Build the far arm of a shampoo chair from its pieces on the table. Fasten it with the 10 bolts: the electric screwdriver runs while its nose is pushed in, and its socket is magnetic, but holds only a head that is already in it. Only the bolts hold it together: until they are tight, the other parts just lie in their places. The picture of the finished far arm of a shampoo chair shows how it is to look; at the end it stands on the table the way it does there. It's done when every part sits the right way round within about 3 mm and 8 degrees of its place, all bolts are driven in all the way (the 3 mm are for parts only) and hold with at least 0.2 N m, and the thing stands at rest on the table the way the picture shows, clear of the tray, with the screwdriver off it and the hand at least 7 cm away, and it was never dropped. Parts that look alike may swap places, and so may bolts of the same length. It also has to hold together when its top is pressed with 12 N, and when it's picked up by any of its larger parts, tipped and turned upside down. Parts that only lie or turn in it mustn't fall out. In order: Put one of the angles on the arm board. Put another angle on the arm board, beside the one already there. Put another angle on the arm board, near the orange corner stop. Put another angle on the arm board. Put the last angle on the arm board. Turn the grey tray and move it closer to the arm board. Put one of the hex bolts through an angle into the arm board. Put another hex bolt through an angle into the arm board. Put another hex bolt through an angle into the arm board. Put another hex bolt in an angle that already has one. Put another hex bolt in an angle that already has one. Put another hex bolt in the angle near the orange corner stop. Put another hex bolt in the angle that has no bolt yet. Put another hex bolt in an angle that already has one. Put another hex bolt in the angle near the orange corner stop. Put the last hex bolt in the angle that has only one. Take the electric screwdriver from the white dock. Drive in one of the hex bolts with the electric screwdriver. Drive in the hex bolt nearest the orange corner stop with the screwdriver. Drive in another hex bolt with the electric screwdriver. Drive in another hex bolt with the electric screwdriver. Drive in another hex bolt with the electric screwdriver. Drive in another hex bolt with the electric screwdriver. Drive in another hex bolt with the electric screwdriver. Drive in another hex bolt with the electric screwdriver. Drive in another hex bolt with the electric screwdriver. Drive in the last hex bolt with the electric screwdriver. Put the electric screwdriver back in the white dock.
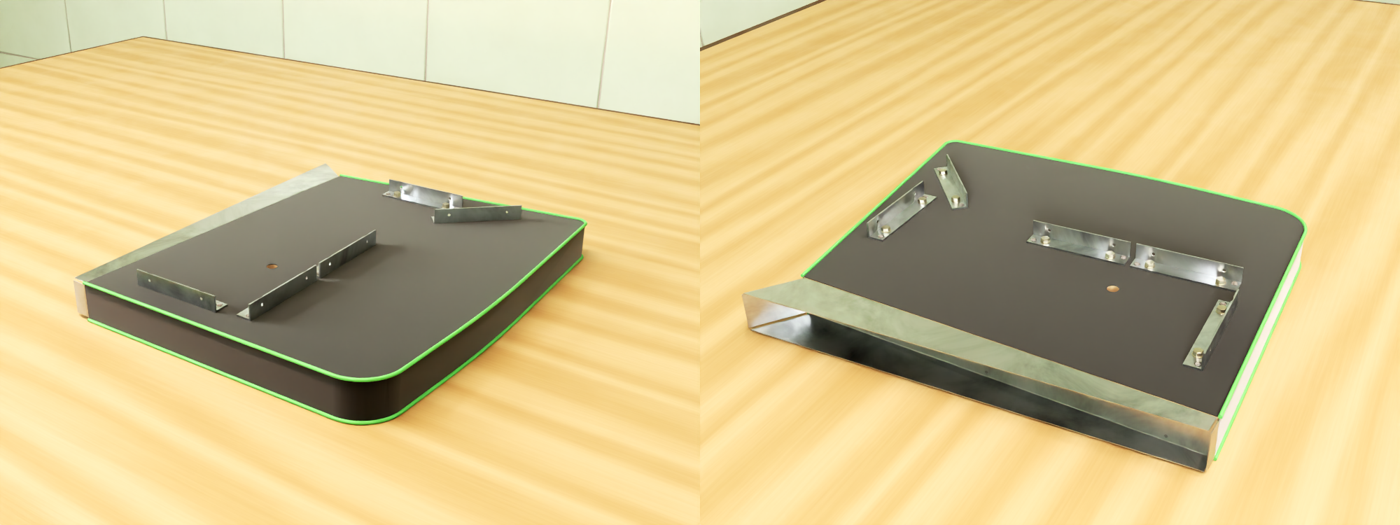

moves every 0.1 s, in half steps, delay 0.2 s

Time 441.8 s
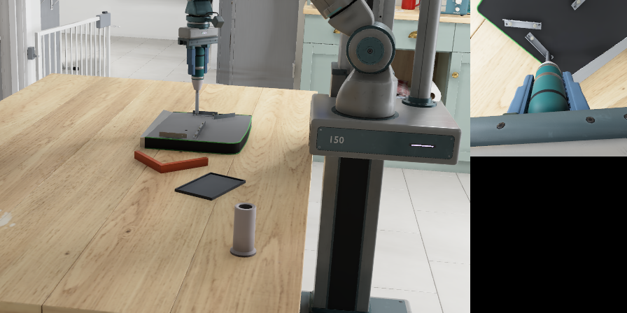C517 R480608797500600498432499427036e522504739

hold
hold
hold
hold
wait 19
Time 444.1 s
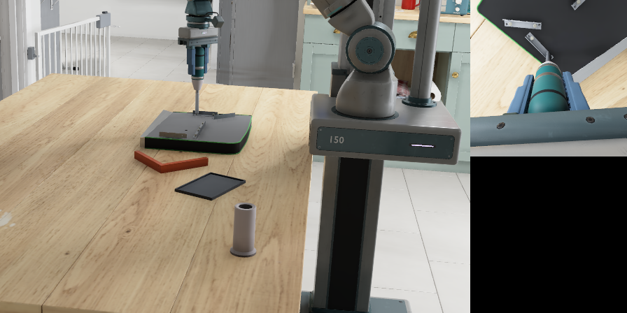C517 R480608797500600498432499427036e523504740

R500506502
R500496502
R500482502
R500470502
R498470500502494500500
